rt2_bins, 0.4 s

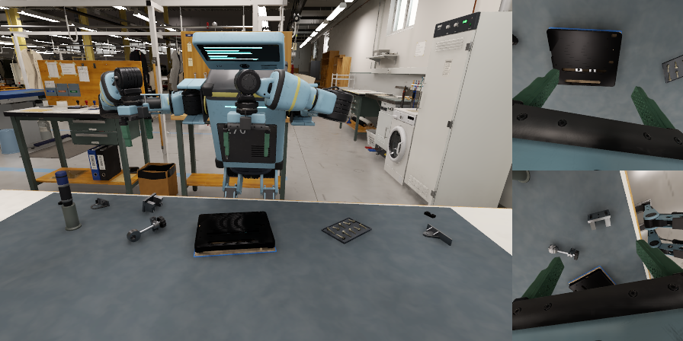R 386 -357 1038, 1 6 -100, -98 18 0, 110. L 497 38 1034, 0 -1 -100, 0 100 -1, 110. Base. Camera 1337 122 1271, -94 -6 -33, -7 100 1

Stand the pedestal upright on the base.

0 127 127 60 128 127 128 54 128 128 128 128 128 128 0 128 128 128
